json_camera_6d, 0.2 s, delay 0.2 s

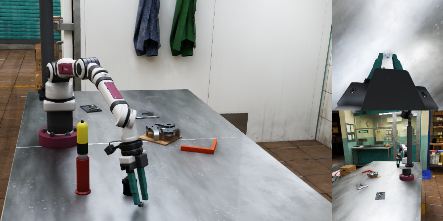R -74 260 1274, 17 98 12, -57 20 -79, 28. Camera 1391, 4 -96 -28
{"arm": {"position": [-0.074, 0.260, 1.274], "rotation": [0.801, -0.063, -0.595, -0.573, 0.201, -0.794], "gripper": 0.028}}

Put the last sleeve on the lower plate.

{"arm": {"position": [-0.075, 0.265, 1.275], "rotation": [0.801, -0.064, -0.595, -0.573, 0.200, -0.794], "gripper": 0.028}}
